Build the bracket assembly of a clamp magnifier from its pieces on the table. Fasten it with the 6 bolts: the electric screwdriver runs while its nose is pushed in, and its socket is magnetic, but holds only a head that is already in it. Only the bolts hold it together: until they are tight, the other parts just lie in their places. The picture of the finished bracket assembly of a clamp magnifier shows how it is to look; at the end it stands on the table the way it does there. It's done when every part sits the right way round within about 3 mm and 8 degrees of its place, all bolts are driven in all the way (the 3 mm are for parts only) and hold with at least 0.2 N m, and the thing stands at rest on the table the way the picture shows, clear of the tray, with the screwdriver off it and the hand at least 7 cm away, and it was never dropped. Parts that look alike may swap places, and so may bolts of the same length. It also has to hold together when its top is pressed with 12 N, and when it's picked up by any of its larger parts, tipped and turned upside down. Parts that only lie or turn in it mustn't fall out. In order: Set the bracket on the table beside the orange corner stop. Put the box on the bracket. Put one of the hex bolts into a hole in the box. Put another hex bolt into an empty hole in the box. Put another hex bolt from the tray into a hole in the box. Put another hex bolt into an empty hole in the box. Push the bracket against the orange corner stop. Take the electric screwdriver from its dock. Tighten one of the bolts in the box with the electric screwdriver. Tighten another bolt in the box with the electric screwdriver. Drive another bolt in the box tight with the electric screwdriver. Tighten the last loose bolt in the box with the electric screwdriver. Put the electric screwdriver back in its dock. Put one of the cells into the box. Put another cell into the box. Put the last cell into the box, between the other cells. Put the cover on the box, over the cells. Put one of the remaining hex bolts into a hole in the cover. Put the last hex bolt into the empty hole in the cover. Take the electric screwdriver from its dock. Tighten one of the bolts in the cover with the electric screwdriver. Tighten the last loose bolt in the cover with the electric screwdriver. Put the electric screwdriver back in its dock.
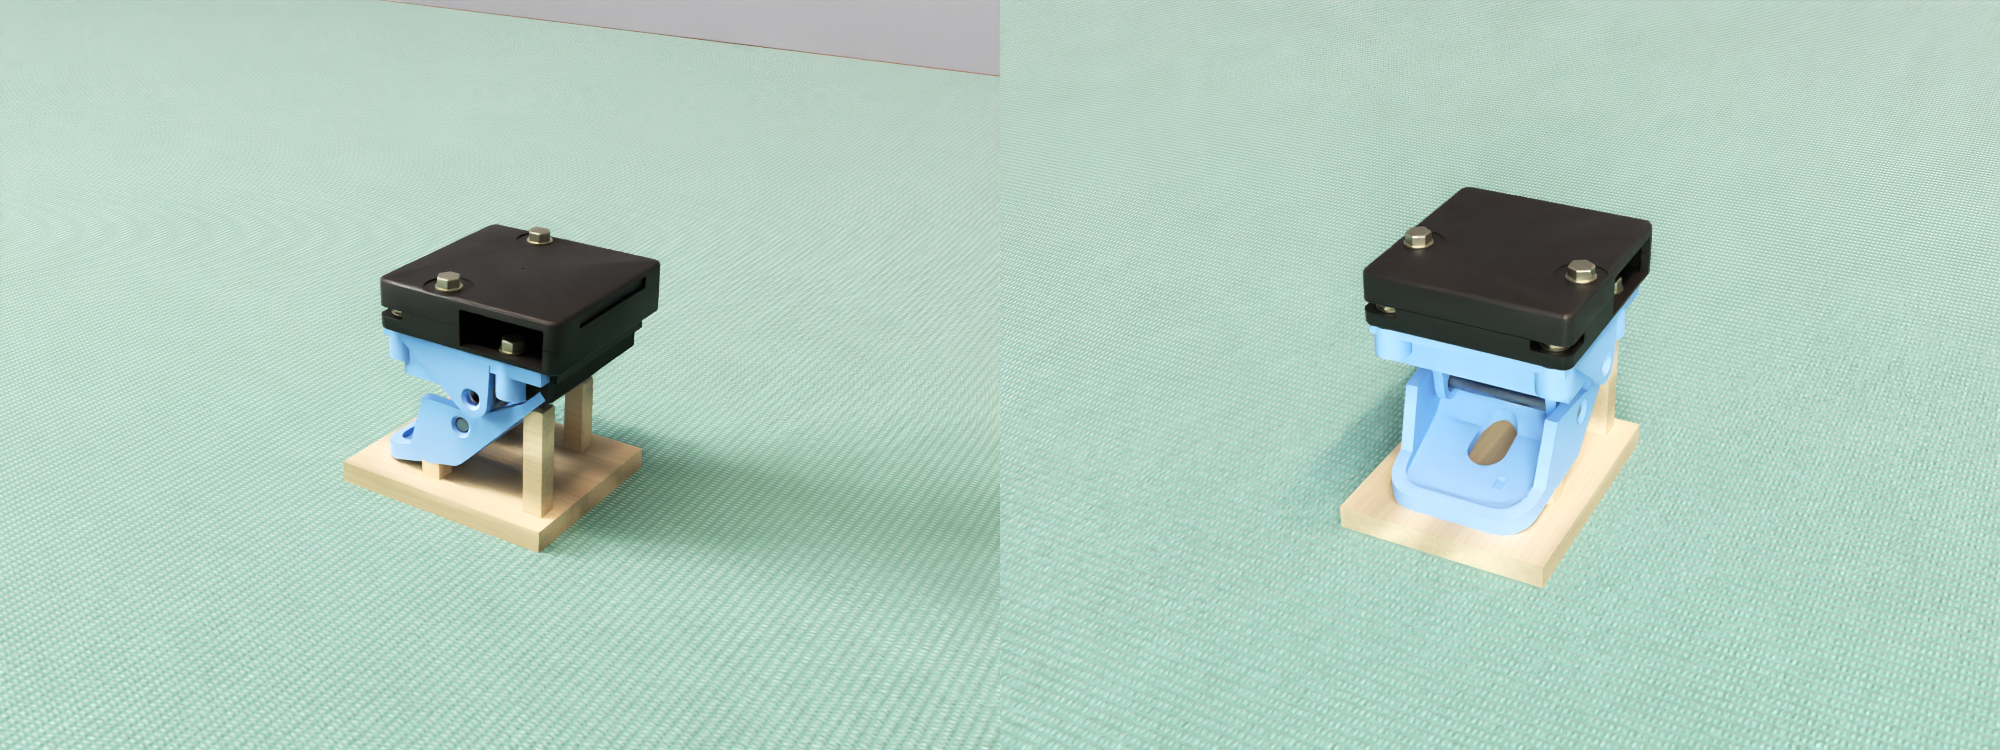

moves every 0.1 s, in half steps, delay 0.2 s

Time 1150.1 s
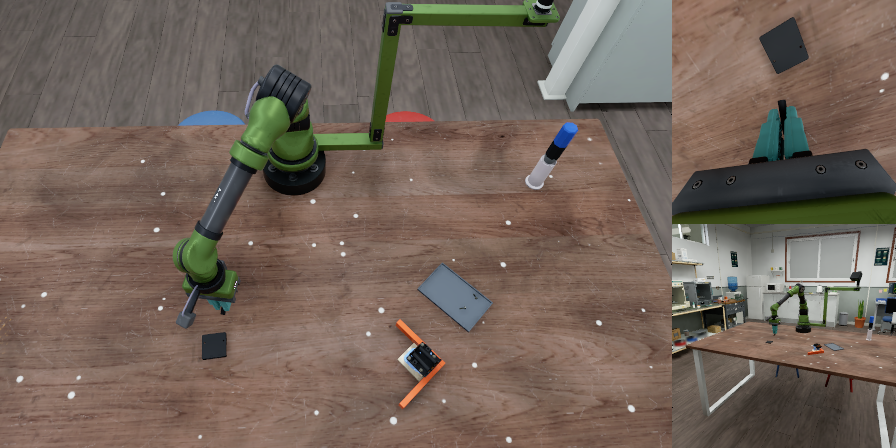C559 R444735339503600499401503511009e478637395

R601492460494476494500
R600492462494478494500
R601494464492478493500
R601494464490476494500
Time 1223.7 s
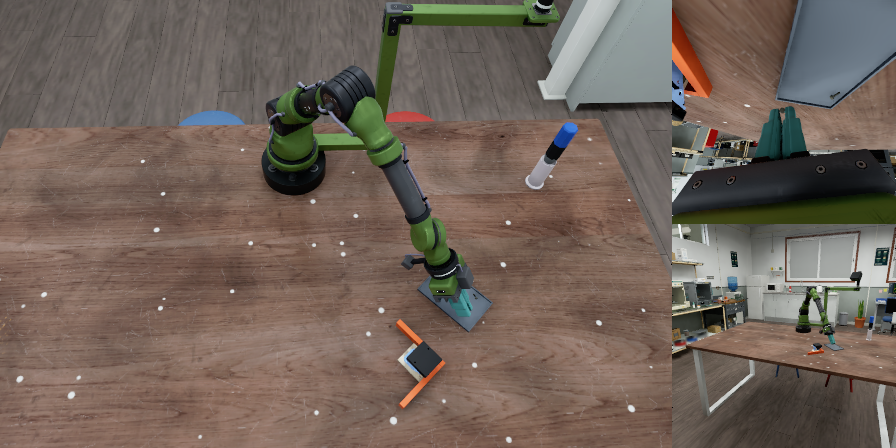C559 R572740338544581461537523590006e504641400

R467484470497458557500
R469484469497460557500
R467484470499460556500
R468486472501460555500
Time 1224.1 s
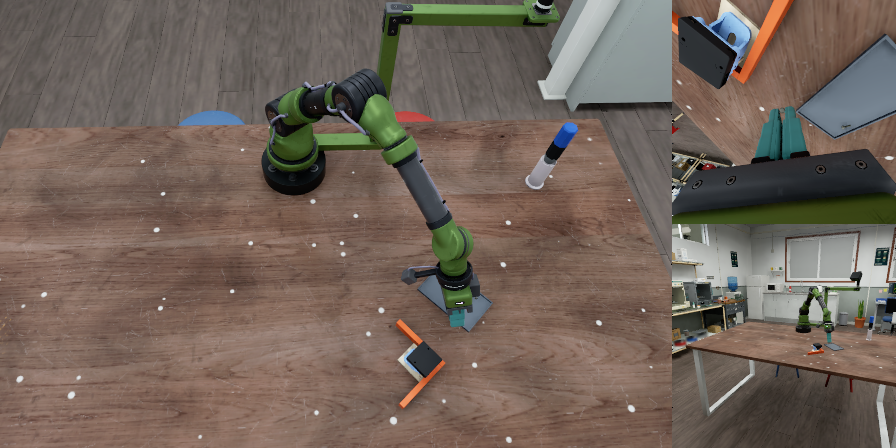C559 R564735330514594468489533594006e511645400

R467486470502460554500
R467486470504460553500
R464486468505462554500
R467492470505466550500
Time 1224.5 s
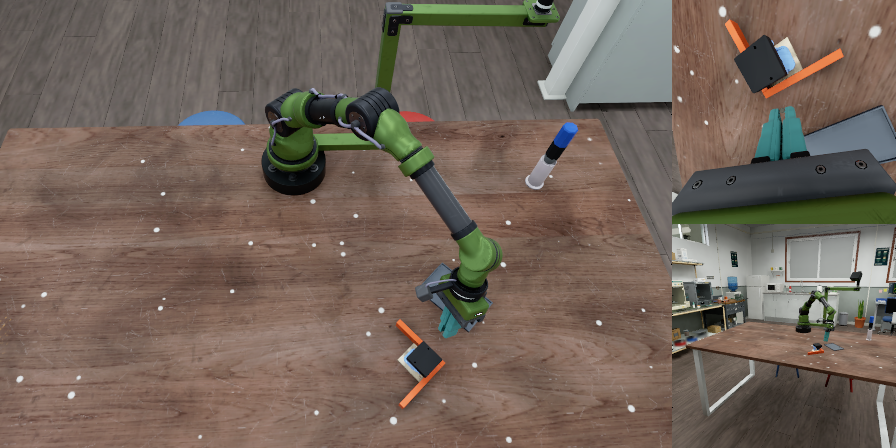C559 R558732325489595470454522586006e515651398

R475504480503476537500
R484512488501484522500
R494514494
R499512498
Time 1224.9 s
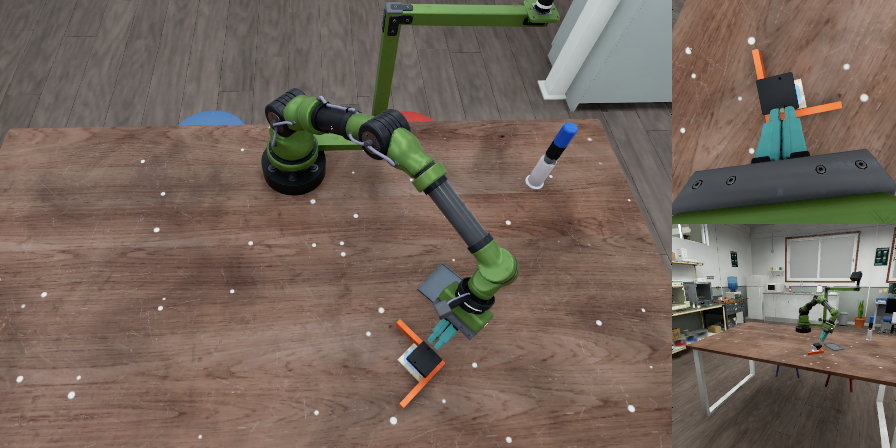C559 R552732319466588468433501574006e522661395

hold
hold
hold
hold
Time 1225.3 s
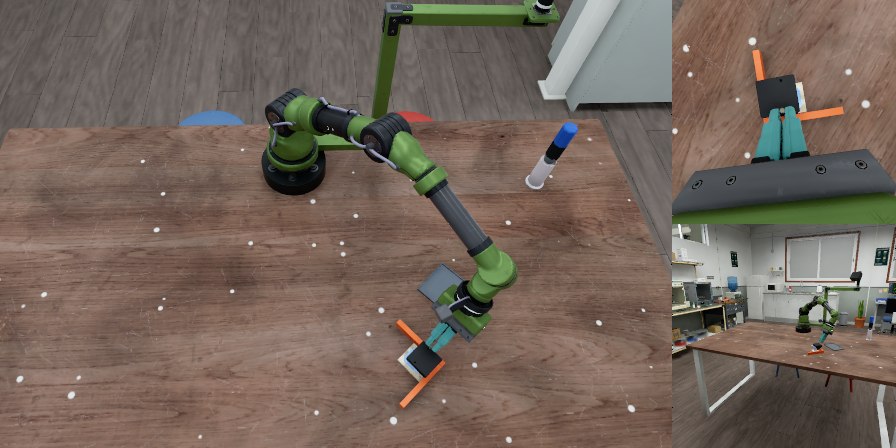C559 R551734319465588467431500573006e523663395

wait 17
R498502501
R498504501
R498504501
R498506501
hold
R500504500
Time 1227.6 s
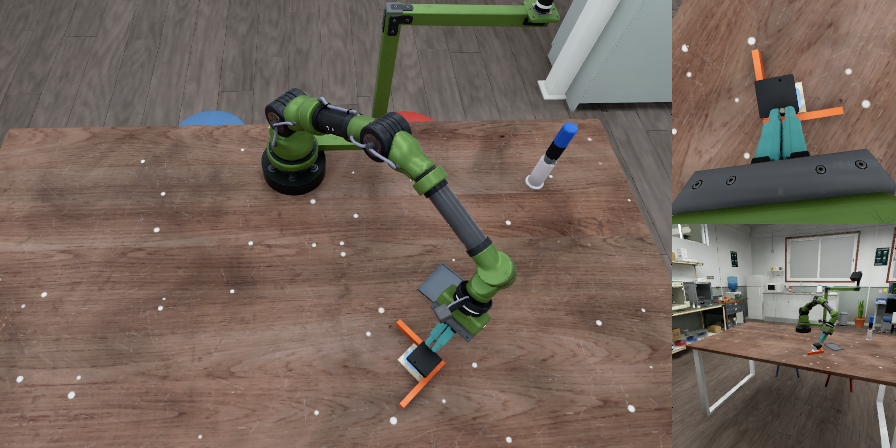C559 R551734319465588467431500573006e522662395

R500506500
R501506502
R501504502502500499500
R501502502505500497500
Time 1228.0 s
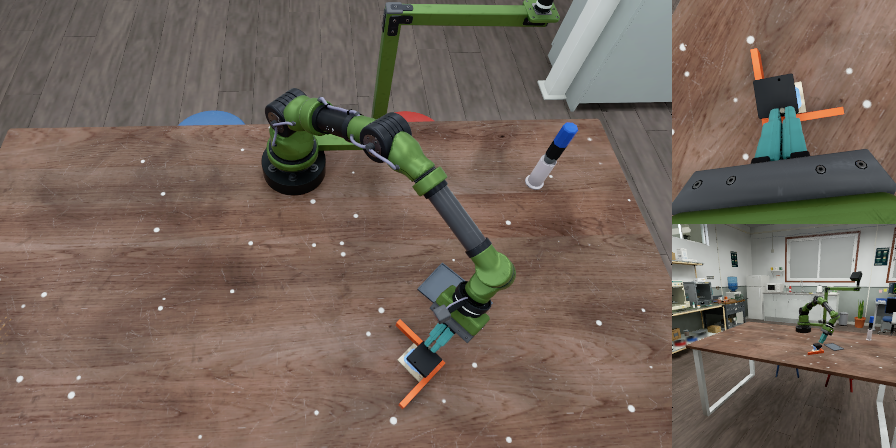C559 R551735319465588467431500573006e523663395

R501502502506500499500
R499502503504500503500
R498502501499500507500
R497502499497500506500
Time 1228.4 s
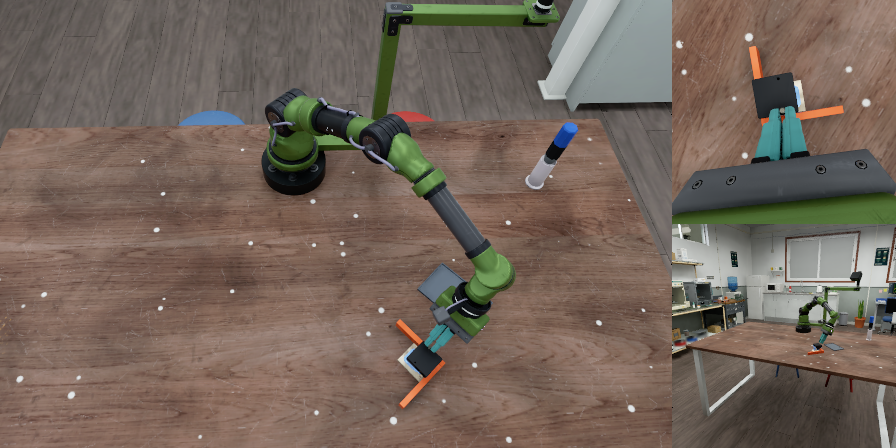C559 R551735319466589469431499573006e522663394

R499502498495500503500
R501500497493500499500
R501498497494500497500
R501498497497500495500
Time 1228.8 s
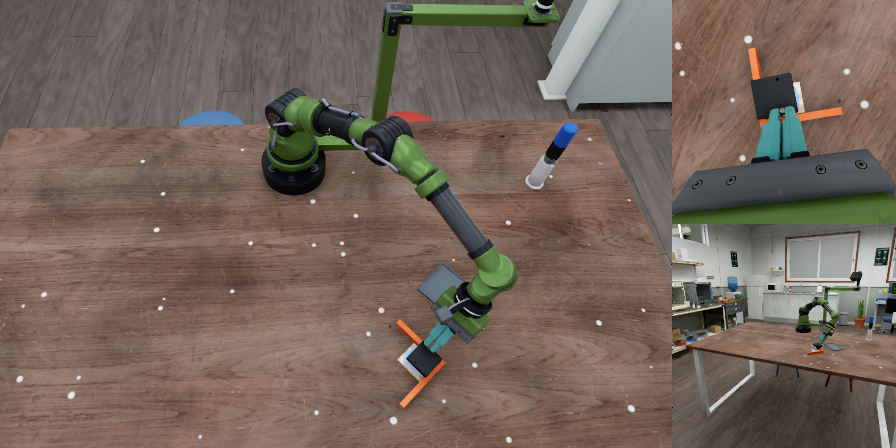C559 R551736319462587468431498573006e524664394

R500500500499500494500
R500500500502500495500
R501500502505500497500
R501500502506500499500
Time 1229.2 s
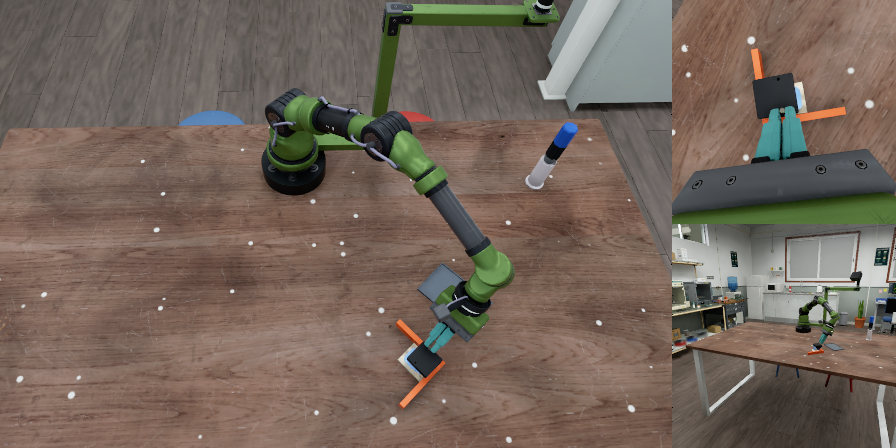C559 R551736319465587465431502573006e523662395

R500502500504500503500
R499502498500500504500
R500502500497500504500
R500502500
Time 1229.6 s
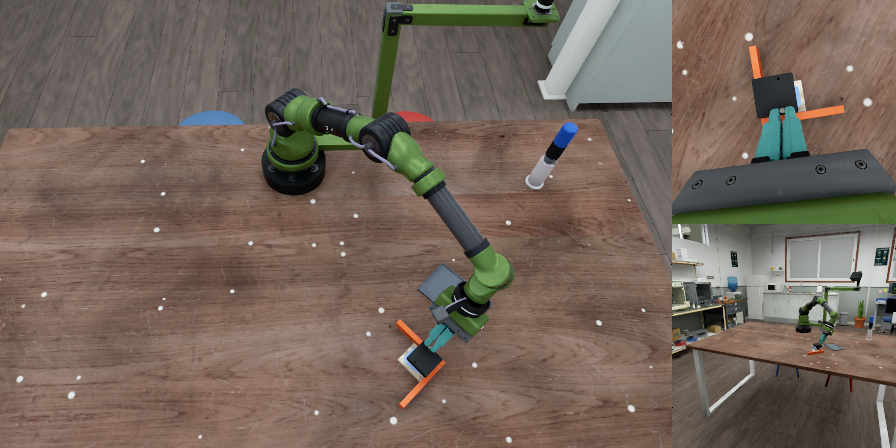C559 R551736319466588468432500573006e522663394

hold
hold
hold
hold
hold
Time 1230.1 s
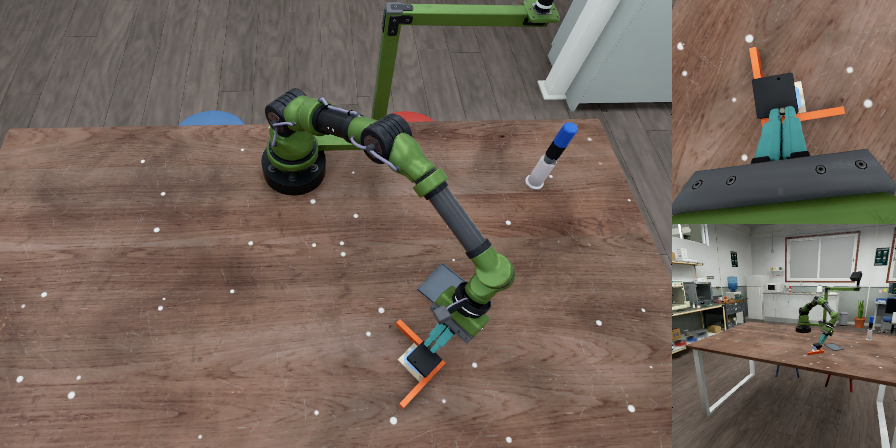C559 R551736319465588467432500573006e523663394

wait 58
R500500500500500500514
R500500500500500500504
hold
R500496500
R500490500
R501482502500498500495
R508478510502490499504
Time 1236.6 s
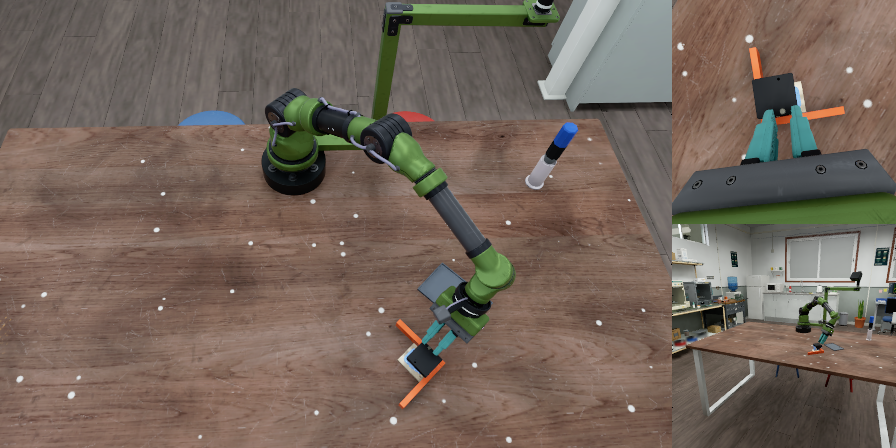C559 R551736319465588467432500573013e523663394

R522482522503476501500
R535492538505462502500
R548506553507448501500
R557514565507438501500
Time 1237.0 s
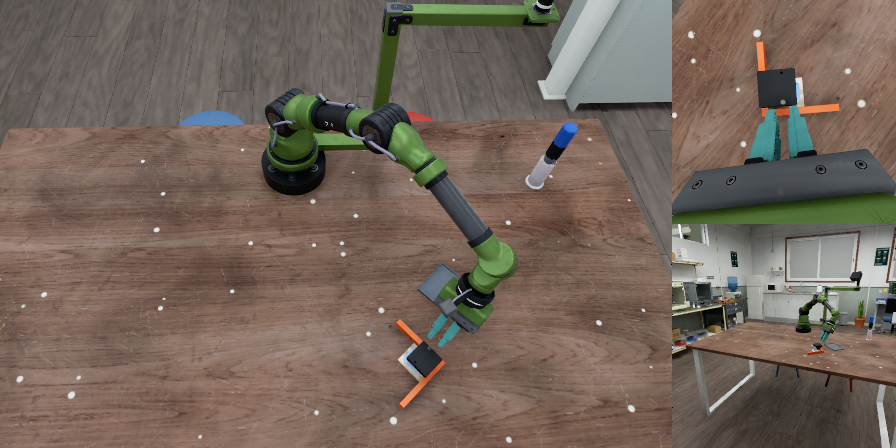C559 R555732324470588464420498560015e521657398

R560518570506434499500
R560520570505434497500
R560520570503434498500
R557520569503434496500
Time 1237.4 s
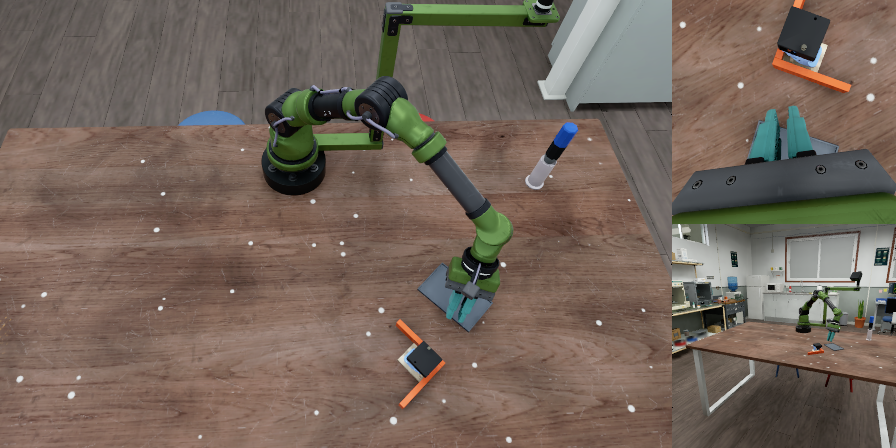C559 R566735336487590458403496522014e519650403

R555518566503440496500
R547516556503450496500
R533512539501464497500
R518506520501480497500
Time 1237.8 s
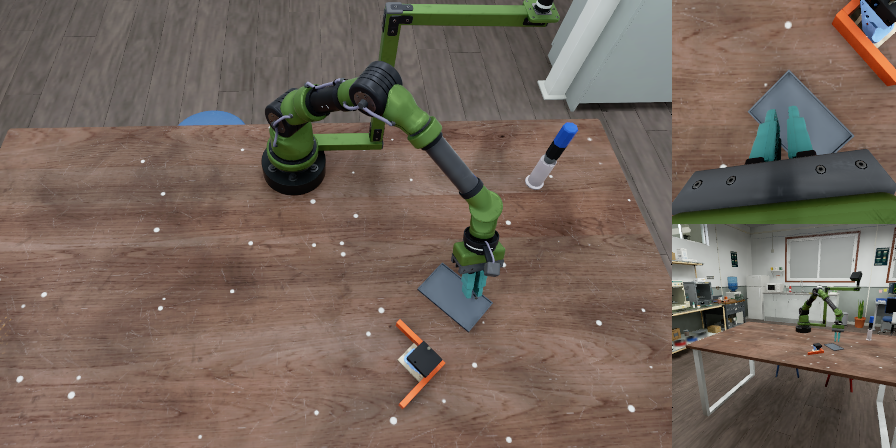C559 R578739351509591459403498476014e517645407

R509502509501492497500
hold
R500500500500500500500
hold
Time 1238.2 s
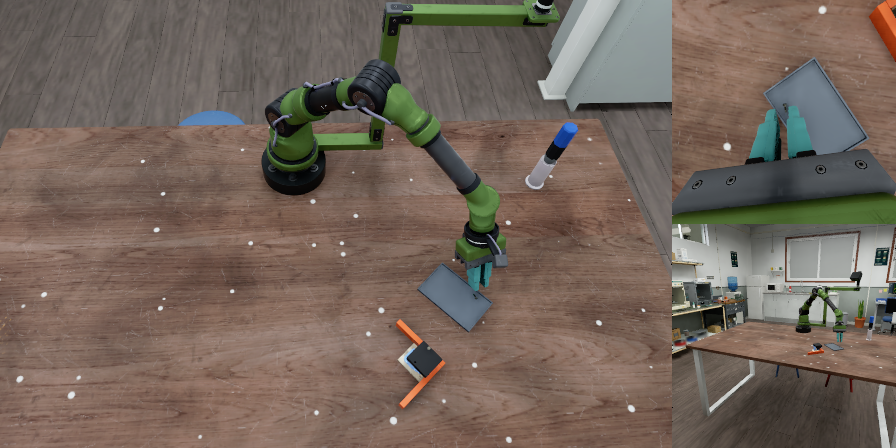C559 R582740355516591461407500463014e516644407

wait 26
R499502498
R502506495
R503512489500502500500
R508520482
R510528476500504500500
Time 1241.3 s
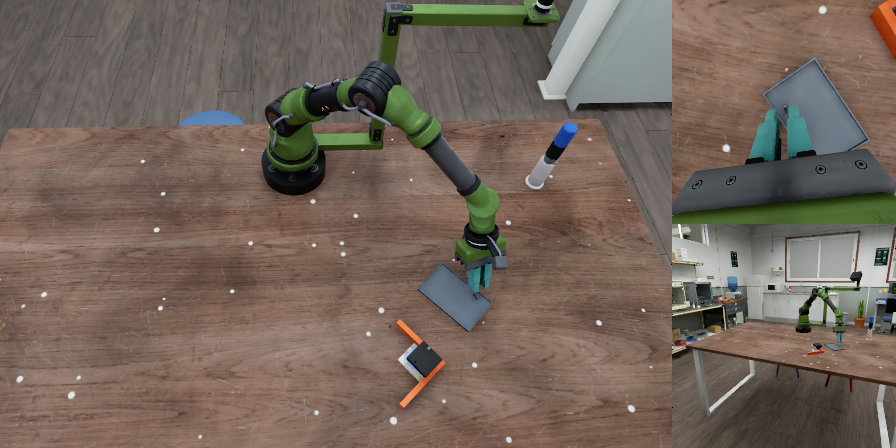C559 R582741354516591461407500463014e516645407

R508530477
R506528483500502500500
R505522488
R503514494
